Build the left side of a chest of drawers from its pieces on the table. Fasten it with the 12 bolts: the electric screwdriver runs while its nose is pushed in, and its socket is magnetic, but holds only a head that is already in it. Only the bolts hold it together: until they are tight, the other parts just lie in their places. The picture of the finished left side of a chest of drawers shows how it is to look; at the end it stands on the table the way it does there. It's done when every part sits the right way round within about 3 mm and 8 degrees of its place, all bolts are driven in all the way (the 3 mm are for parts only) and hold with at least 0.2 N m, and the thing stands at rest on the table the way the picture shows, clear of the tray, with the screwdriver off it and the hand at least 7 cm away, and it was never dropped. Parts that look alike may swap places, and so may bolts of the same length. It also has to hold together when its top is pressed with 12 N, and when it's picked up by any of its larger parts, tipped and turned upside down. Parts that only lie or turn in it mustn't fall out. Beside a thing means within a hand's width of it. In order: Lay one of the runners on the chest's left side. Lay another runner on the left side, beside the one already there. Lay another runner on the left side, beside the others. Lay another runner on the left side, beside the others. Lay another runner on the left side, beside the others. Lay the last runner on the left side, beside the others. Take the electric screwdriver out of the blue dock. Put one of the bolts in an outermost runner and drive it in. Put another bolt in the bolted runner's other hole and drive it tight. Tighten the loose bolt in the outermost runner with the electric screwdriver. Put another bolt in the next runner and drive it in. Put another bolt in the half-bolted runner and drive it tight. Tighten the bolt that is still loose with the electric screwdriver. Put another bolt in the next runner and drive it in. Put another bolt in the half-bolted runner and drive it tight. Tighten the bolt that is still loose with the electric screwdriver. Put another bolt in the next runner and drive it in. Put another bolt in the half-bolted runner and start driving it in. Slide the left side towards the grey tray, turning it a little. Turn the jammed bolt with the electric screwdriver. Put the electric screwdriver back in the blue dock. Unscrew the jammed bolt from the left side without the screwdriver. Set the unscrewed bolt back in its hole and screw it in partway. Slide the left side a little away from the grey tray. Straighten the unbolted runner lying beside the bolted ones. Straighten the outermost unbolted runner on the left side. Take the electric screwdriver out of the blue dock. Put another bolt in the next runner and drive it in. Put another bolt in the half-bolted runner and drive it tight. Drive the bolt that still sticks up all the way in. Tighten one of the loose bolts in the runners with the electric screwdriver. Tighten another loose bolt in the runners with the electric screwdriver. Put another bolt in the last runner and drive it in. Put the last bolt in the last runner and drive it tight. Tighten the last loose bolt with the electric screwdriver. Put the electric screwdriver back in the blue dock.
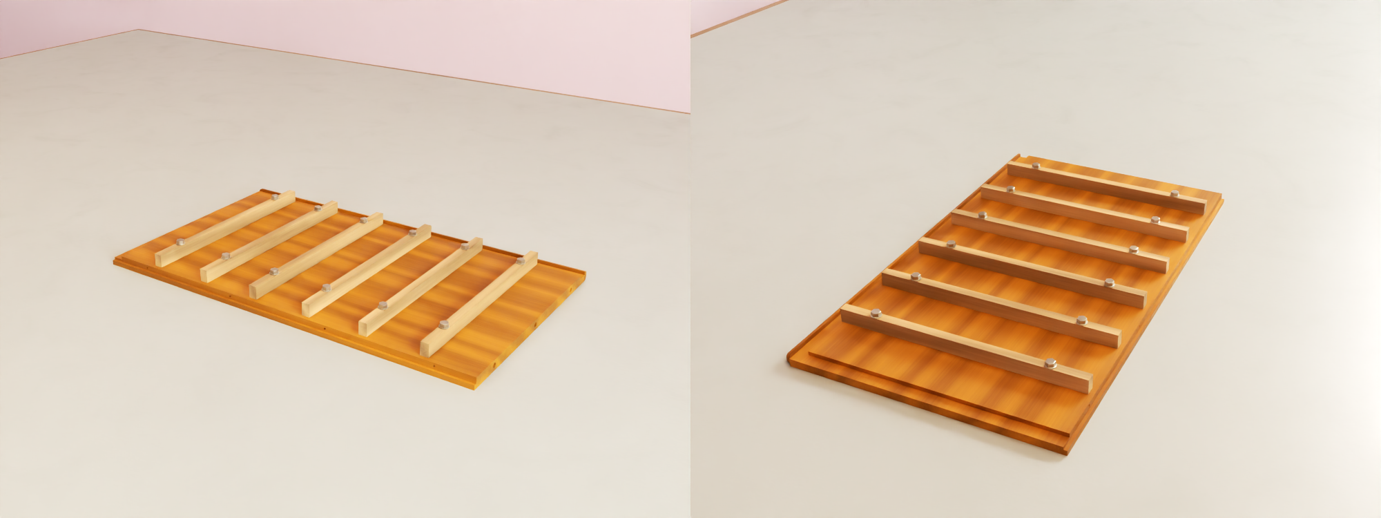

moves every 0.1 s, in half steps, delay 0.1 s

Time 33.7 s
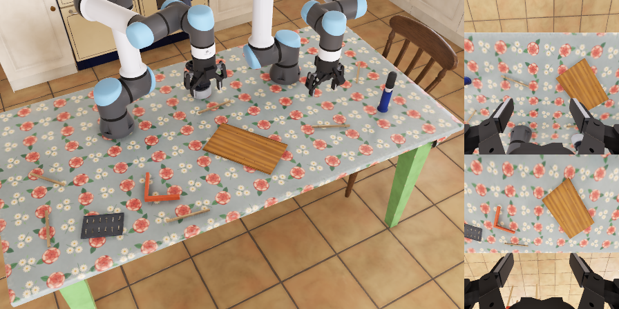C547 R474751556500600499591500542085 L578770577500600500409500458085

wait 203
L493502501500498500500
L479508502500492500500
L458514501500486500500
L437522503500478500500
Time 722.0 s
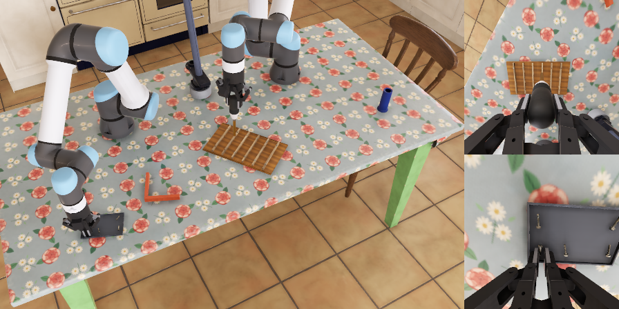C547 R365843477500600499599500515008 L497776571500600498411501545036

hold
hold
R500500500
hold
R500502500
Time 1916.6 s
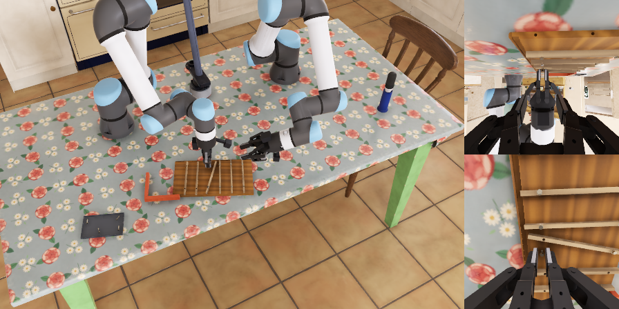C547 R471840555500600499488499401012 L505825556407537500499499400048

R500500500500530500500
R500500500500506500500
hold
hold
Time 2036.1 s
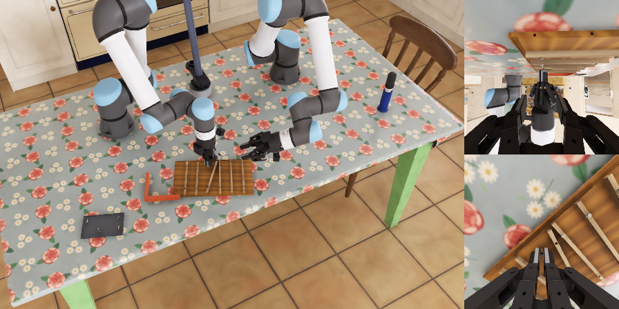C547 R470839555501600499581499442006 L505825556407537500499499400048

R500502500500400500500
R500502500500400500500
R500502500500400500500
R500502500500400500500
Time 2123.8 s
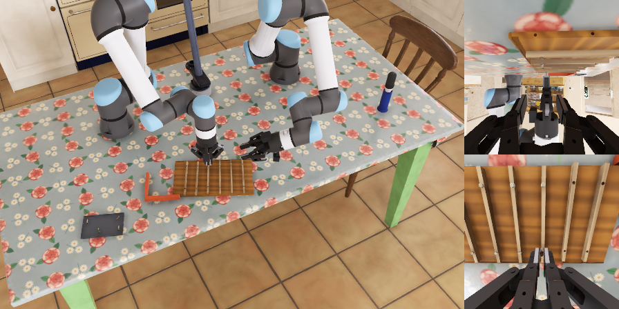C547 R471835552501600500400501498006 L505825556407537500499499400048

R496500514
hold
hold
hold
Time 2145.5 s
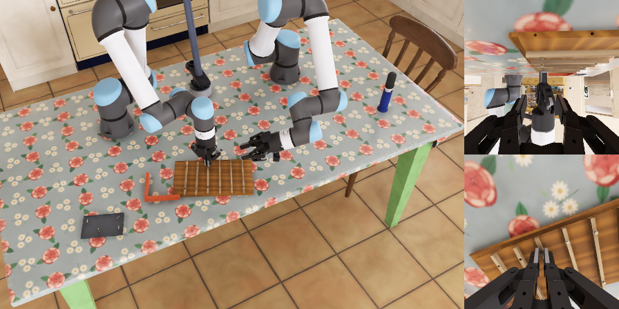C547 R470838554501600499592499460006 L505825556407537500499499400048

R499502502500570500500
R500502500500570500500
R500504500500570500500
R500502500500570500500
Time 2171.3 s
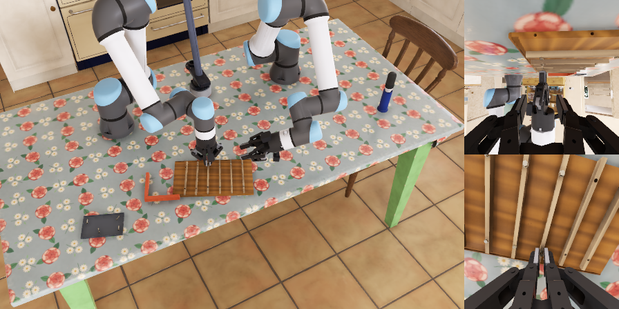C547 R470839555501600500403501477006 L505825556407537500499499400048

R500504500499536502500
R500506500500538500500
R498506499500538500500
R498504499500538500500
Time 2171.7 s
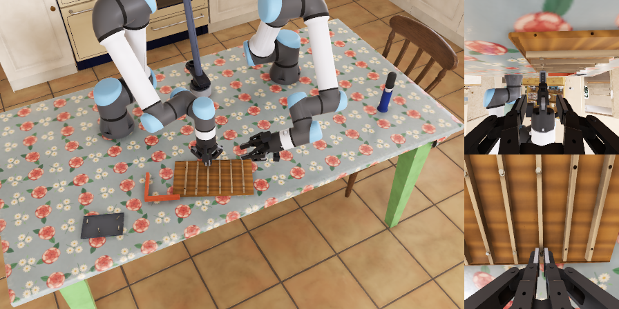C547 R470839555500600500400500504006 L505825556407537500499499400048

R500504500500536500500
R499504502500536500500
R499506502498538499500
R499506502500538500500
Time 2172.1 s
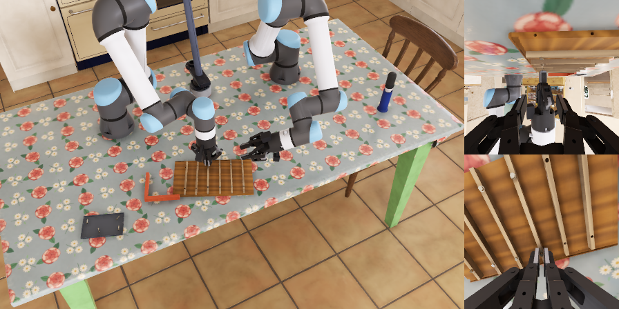C547 R470839555501600500405501532006 L505825556407537500499499400048

R500504500502536501500
R500504500502536501500
R499506502500538500500
R499506502500538500500
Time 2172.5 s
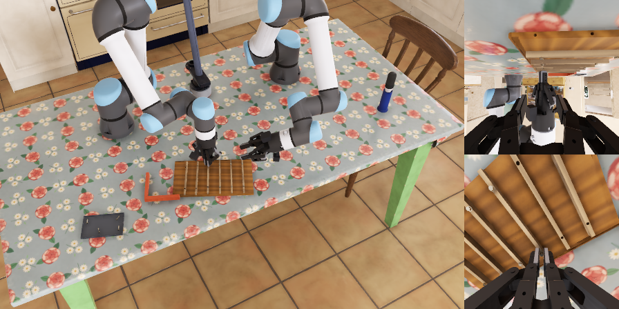C547 R470839555501600500418500557006 L505825556407537500499499400048

R499504502500536500500
R499504502500536500500
R499506502500538500500
R499506502502538501500
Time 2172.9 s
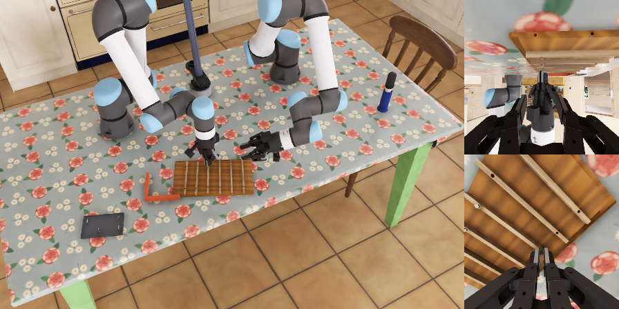C547 R470839555501600499436501577006 L505825556407537500499499400048

R499506502502536501500
R499504502500536500500
R499504502500538500500
R499506502502538501500
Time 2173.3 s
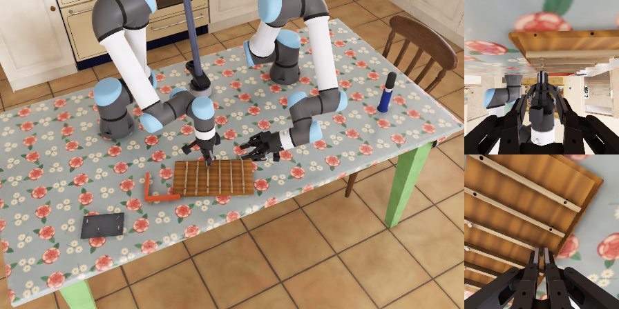C547 R470839555501600499460501592006 L505825556407537500499499400048

R499506502502538501500
R499506502500536500500
R499506502500536500500
R499504502502538501500
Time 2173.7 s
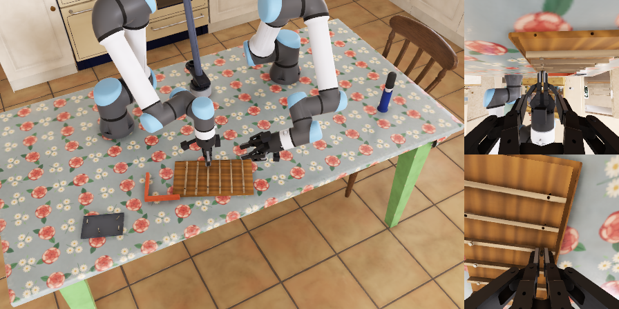C547 R470839555501600499487501599006 L505825556407537500499499400048

R499504502502538501500
R499506502500536500500
R499506502500536500500
R499506502502538501500
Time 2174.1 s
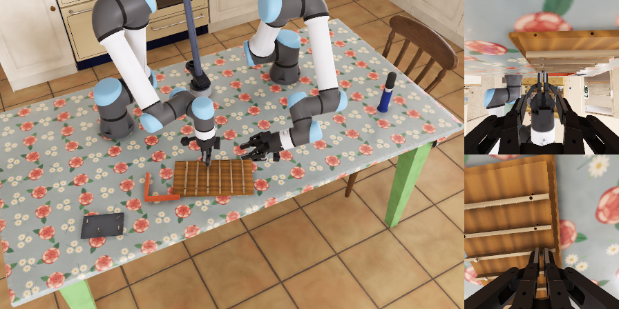C547 R470839555501600499515501599006 L505825556407537500499499400048

R499506502502538501500
R499504502500536500500
R499506502500536500500
R499506502502538501500
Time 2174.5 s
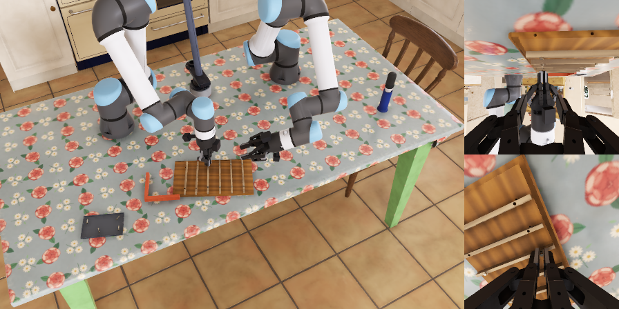C547 R470839555501600499542500591006 L505825556407537500499499400048

R499506502502538501500
R499504502500536500500
R499504502500536500500
R499506502502538501500
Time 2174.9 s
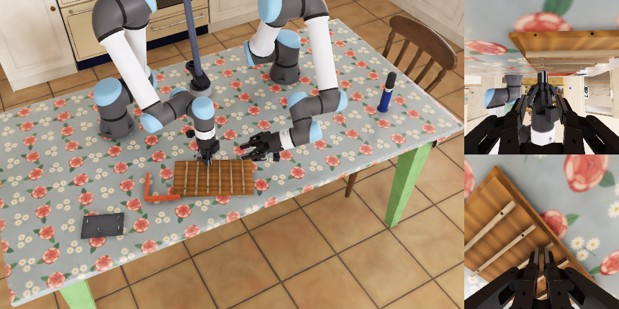C547 R470839555501600499565500576006 L505825556407537500499499400048

R499506502502538501500
R499506502500536500500
R499506502500536500500
R499504502500536500500
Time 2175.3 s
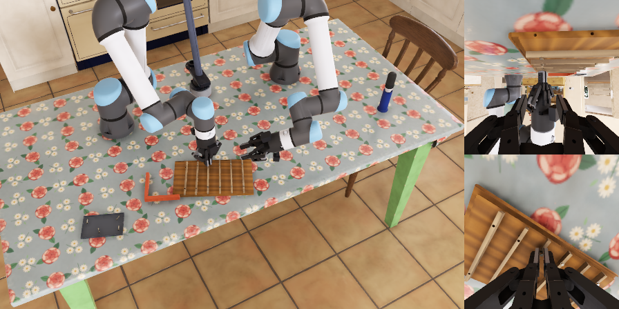C547 R471839555501600499584500555006 L505825556407537500499499400048

R499506502502538501500
R499506502502538501500
R499506502500536500500
R499504502500536500500
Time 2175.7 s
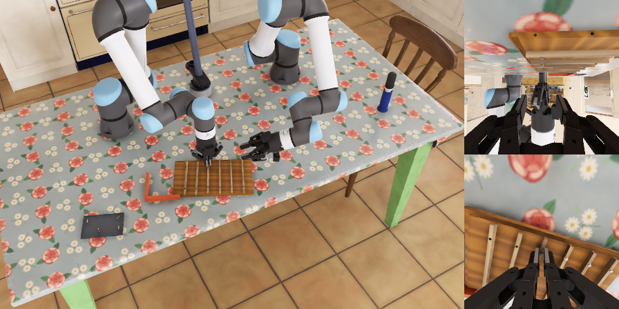C547 R471839555501600499596500529006 L505825556407537500499499400048

R499504502502538501500
R502506501502538501500
R501506503500536500500
R499506502501536498500
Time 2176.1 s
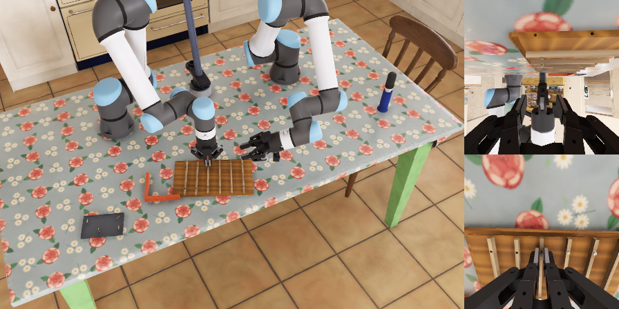C547 R471839555500600499600500501006 L505825556407537500499499400048

R499504502501536498500
R500504500500538500500
R502506501500538500500
R500506500500538500500
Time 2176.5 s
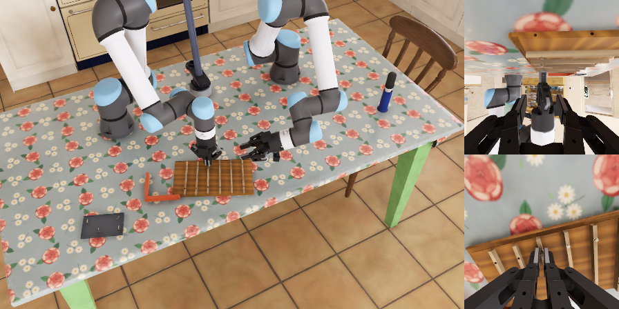C547 R471839555500600499596499474006 L505825556407537500499499400048

R500504500500536500500
R500504500500536500500
R500504500500536500500
R500506500500538500500
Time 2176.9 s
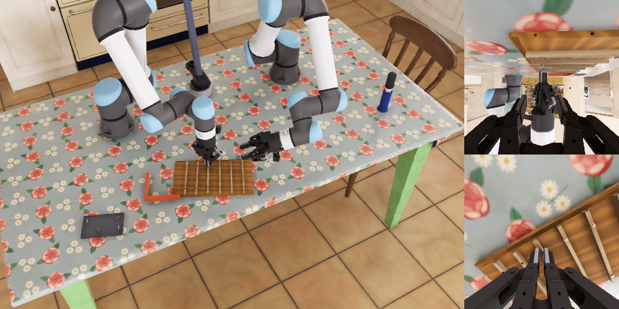C547 R471839555500600499586499448006 L505825556407537500499499400048

R500506500500538500500
R500504500501538498500
R500504500501536498500
R500504500500536500500
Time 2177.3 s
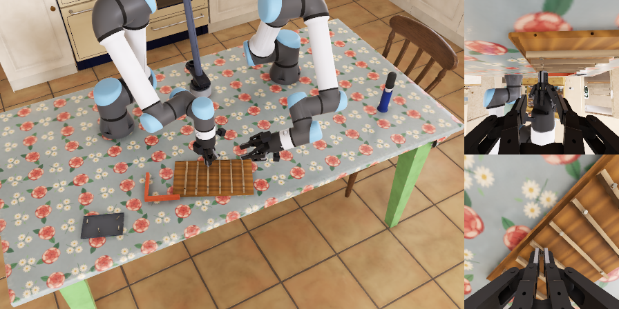C547 R470839555501600499568499426006 L505825556407537500499499400048

R502506501500536500500
R500506500500538500500
R500504500500538500500
R500504500500538500500
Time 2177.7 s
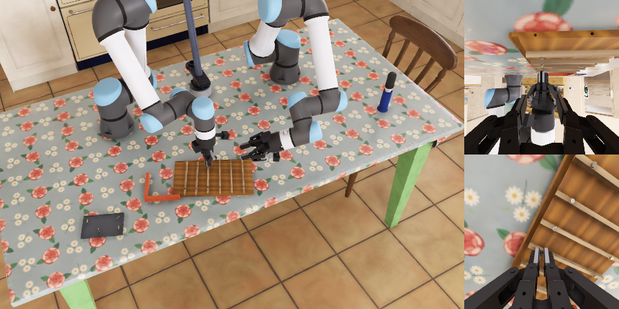C547 R470839555500600499545499411006 L505825556407537500499499400048

R500504500500536500500
R500504500500536500500
R500506500500536500500
R500506500500538500500
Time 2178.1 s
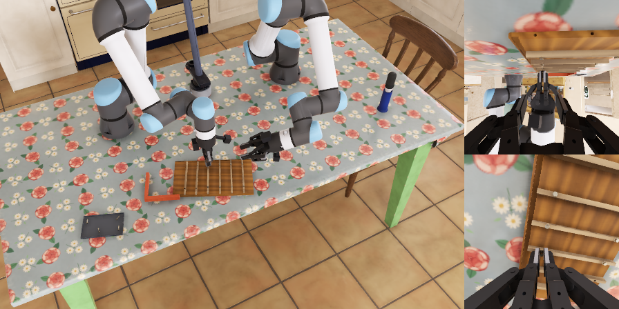C547 R470839555500600499519499402006 L505825556407537500499499400048

R500504500500538500500
R500504500500536500500
R500504500500536500500
R500506500500538500500
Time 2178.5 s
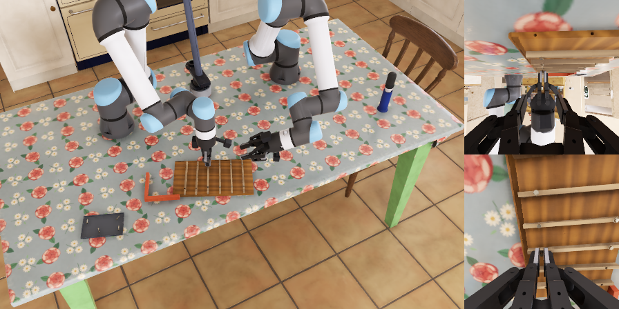C547 R470839555500600500491500400006 L505825556407537500499499400048

R500504500500538500500
R500504500500534500500
R500504500500520500500
hold
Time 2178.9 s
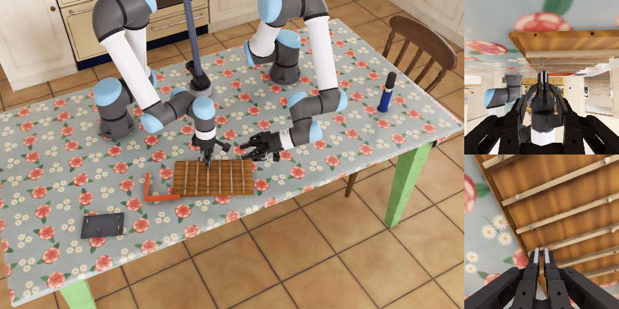C547 R470839555500600500466500406006 L505825556407537500499499400048

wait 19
R500500500
R500498500
R500496500
hold
hold
hold
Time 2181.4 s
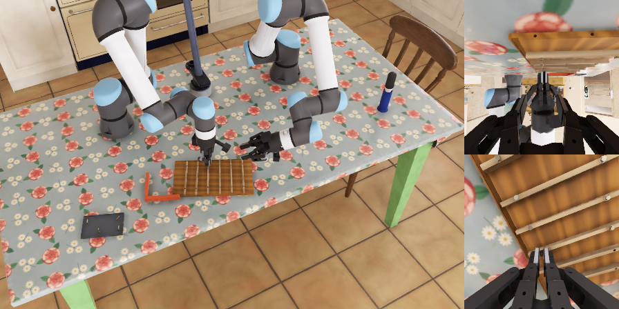C547 R470838555500600500465500406006 L505825556407537500499499400048

hold
hold
hold
hold
hold
hold
hold
hold
hold
hold
hold
hold
hold
hold
hold
hold
hold
hold
hold
hold
hold
hold
hold
hold
hold
hold
hold
hold
hold
hold
hold
hold
hold
hold
hold
hold
R500500500
R500502500
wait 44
R500500500499500497514
R500500500499500497506
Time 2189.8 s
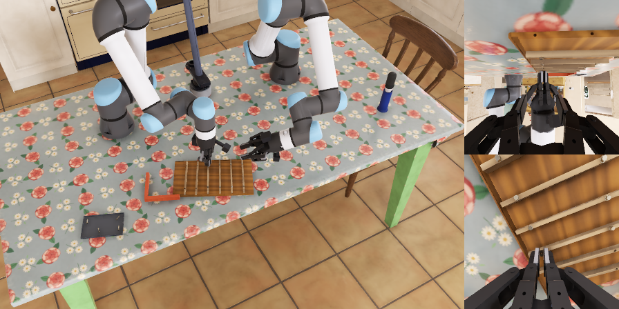C547 R470839555500600500465500406006 L505825556407537500499499400048

R500500500500500500500
hold
hold
hold
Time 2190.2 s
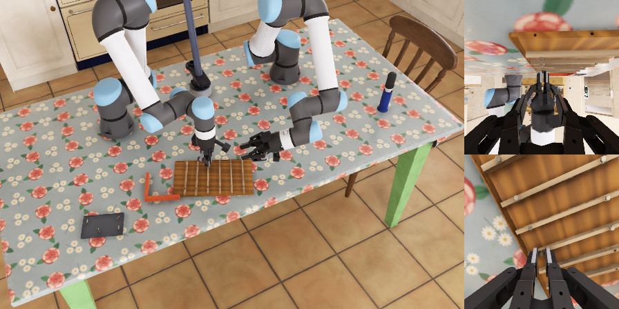C547 R470839555500600499465500406012 L505825556407537500499499400048

R500500500500484500500
R500500500500442500500
R500500500500406500500
R500500500500396500500
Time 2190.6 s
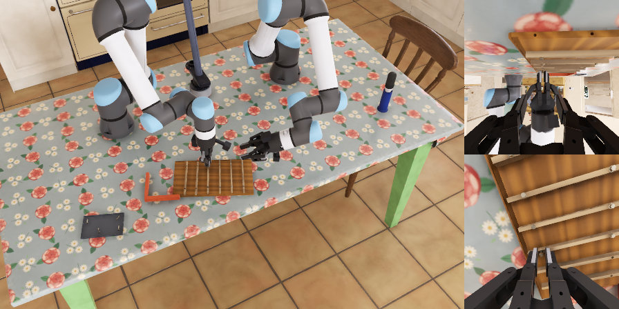C547 R470839555500600499485499401012 L505825556407537500499499400048

R500500500500394500500
R500500500500392500500
R500500500500392500500
R500500500500394500500
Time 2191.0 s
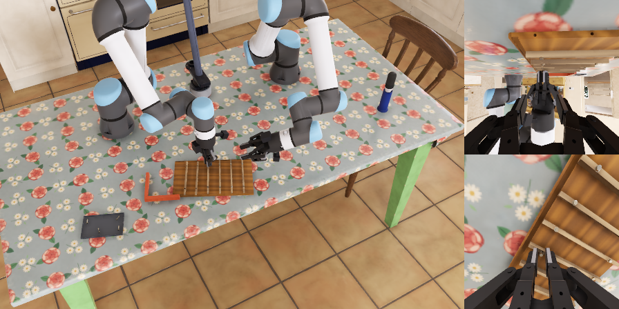C547 R470839555501600499561499421012 L505825556407537500499499400048

R500500500500394500500
R500500500500392500500
R500500500500392500500
R500500500500394500500
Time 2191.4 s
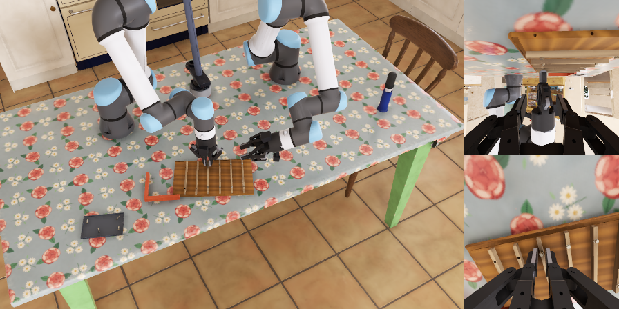C547 R470839555501600499600499491012 L505825556407537500499499400048

R500500500500394500500
R500500500500392500500
R500500500500394500500
R500500500500394500500
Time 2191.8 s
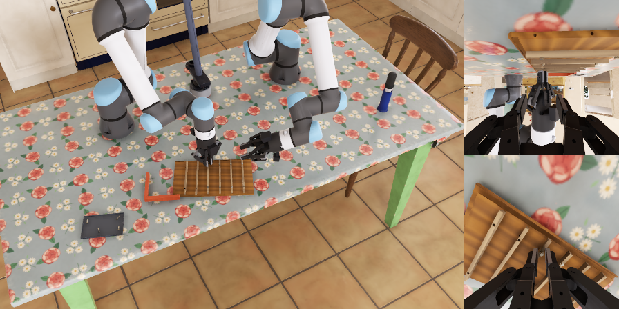C547 R470839555501600500575499567012 L505825556407537500499499400048

R500500500500394500500
R500500500500392500500
R500500500500392500500
R500500500498392499500
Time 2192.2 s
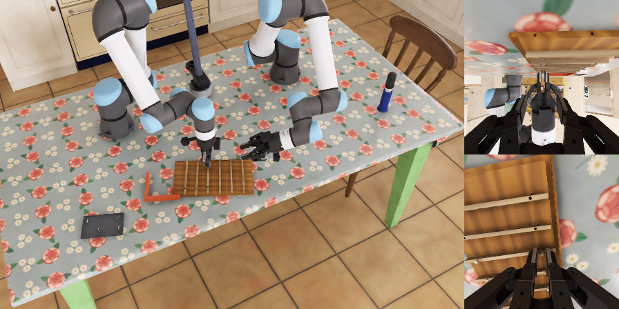C547 R470839555501600500503500600012 L505825556407537500499499400048

R500500500498392499500
R500500500500392500500
R500500500500394500500
R500500500500394500500
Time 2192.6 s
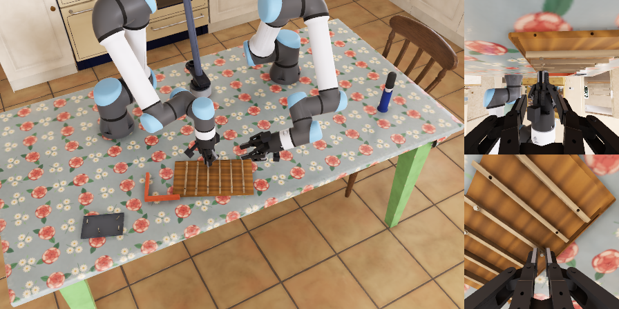C547 R470839555501600500429501570012 L505825556407537500499499400048

R500500500500392500500
R500500500500394500500
R500500500500410500500
R500500500500450500500
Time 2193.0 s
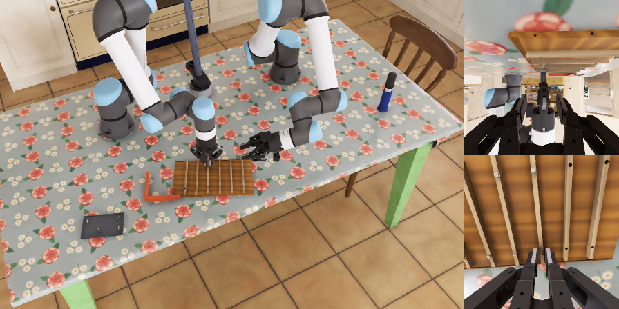C547 R470839555500600500400500497012 L505825556407537500499499400048

hold
hold
hold
hold
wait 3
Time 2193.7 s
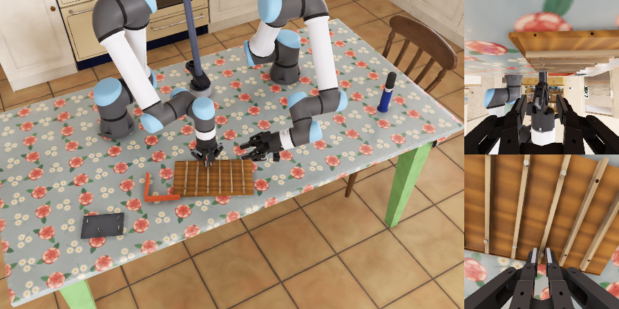C547 R470839555500600500403500475012 L505825556407537500499499400048

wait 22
R500500500500500500488
hold
hold
hold
hold
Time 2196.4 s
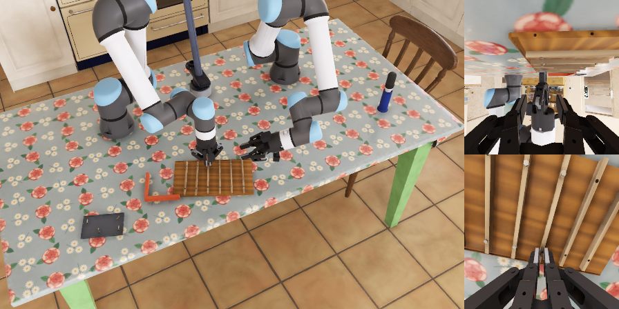C547 R470839555500600500403500475006 L505825556407537500499499400048

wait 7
R500500500500510500500
R500500500500546500500
R500500500500582500500
R500500500500596500500
R500500500500598500500
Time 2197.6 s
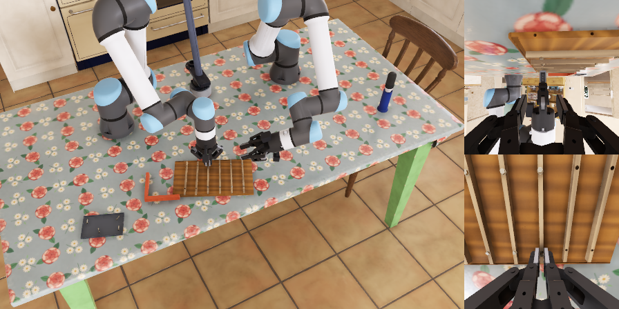C547 R470839555500600500400500509006 L505825556407537500499499400048

R500500500500598500500
R500500500500600500500
R500500500500600500500
R502500501500600500500
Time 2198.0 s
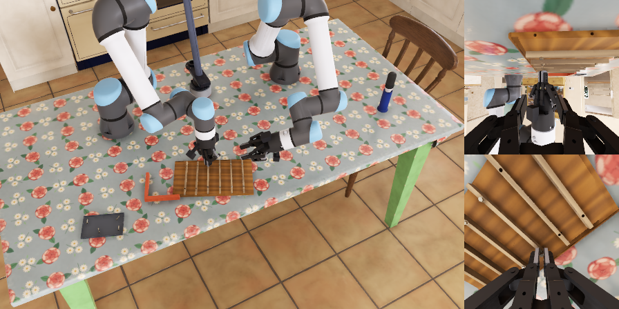C547 R470839555501600500433501575006 L505825556407537500499499400048

R502500501500598500500
R500500500500598500500
R500500500500600500500
R500500500500598500500
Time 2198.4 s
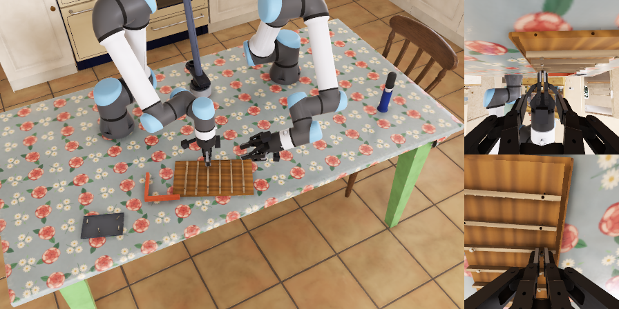C547 R470839555501600499503501600006 L505825556407537500499499400048

R500500500500598500500
R500500500500600500500
R500500500500600500500
R500500500500600500500
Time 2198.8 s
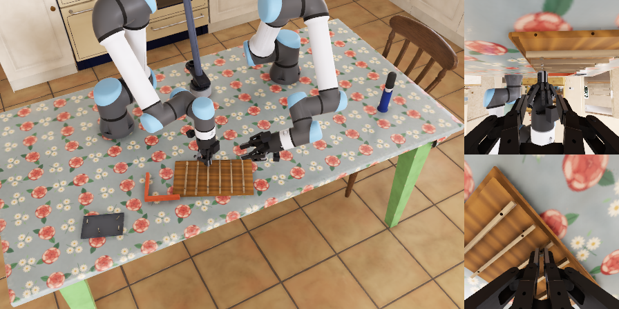C547 R471839555501600499571500571006 L505825556407537500499499400048

R500500500500598500500
R500500500500600500500
R500498500500600500500
R500498500501600498500
